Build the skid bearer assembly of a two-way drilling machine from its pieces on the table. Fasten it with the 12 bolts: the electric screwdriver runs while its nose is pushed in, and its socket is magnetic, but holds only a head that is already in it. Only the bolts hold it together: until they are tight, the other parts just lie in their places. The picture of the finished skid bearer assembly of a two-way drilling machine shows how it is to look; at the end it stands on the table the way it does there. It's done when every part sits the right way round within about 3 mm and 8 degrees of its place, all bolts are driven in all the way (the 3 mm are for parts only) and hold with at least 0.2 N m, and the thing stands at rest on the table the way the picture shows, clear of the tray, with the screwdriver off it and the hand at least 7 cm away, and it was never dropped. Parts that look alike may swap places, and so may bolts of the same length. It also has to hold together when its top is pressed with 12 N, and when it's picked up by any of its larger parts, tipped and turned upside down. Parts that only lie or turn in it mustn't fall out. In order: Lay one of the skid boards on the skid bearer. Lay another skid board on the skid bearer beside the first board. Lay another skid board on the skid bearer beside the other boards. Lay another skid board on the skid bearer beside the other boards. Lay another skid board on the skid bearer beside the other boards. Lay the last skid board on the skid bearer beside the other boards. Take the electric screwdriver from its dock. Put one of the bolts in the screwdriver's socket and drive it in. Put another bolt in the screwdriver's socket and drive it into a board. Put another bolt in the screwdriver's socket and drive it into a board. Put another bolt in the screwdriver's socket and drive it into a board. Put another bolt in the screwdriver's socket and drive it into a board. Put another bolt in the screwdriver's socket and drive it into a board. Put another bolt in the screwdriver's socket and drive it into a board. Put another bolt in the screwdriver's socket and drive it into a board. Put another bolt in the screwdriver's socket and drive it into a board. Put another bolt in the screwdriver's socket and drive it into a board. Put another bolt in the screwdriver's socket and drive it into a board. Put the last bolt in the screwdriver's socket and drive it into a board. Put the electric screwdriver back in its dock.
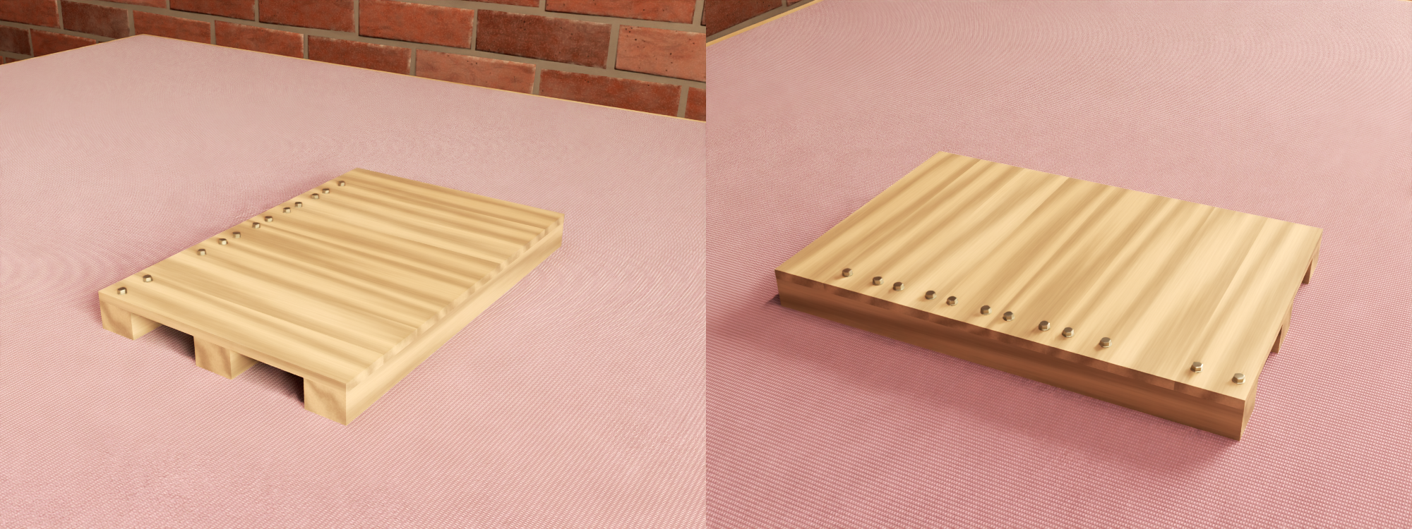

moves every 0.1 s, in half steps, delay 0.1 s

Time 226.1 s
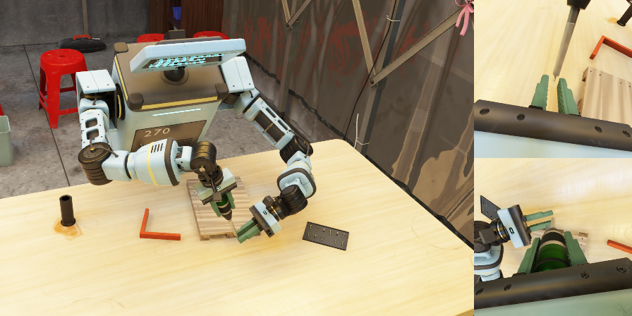C533 R515744555534593516416538461038e422712558 L526775559422551463458500591017e578750656

R500498500
hold
R497494501499500502500 L505498503
R491490505498500504500 L513496506503498499500
R482490516496500509500 L529496513509496491500
R470494530492500518500e496476498 L550498521518494480500
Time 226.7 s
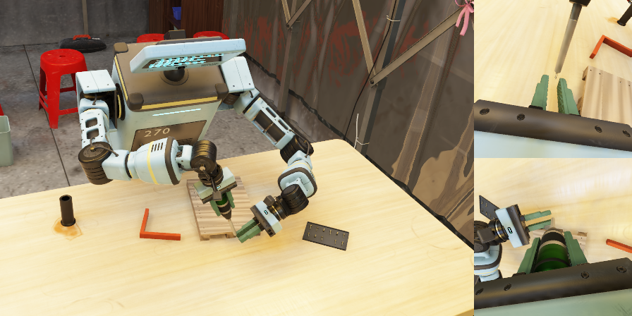C533 R513743555532594515415535460038e421710558 L528774560423552464457499590017e580748657

R461502550487500527500 L573502527529490467500
R455510565484500534500 L592508534536486455500
R457514559484500534500 L597510534538484451500
R464516545487500527500 L589510532537484453493e516442490
